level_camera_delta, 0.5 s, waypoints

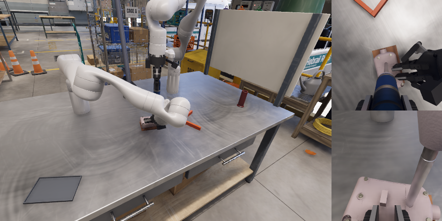R -38 492 721, -32 61 72, 91 -1 41, 19. L -26 313 763, 0 100 0, 3 0 -100, 33. Camera 554, 3 52 86, 100 -6 0

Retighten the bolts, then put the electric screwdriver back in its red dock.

R498509501499500500500 L492481500500500500487
